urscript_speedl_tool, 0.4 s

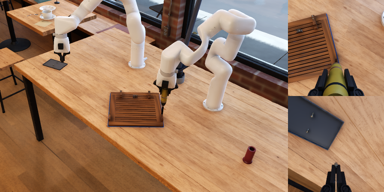R -499 1039 1764, -2 98 -18, 100 3 9, 2. L 167 930 1292, 4 97 25, 98 2 -20, 33. Camera 1137, 3 60 80, 100 -6 0

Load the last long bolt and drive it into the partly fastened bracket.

speedl(in_tool([-0.074, 0.070, -0.030, -0.13, -0.12, -1.26]), a=5) # right
rq_move(255) # right
speedl(in_tool([0.001, -0.001, 0.002, 0.00, 0.00, 0.00]), a=5) # left
rq_move(255) # left
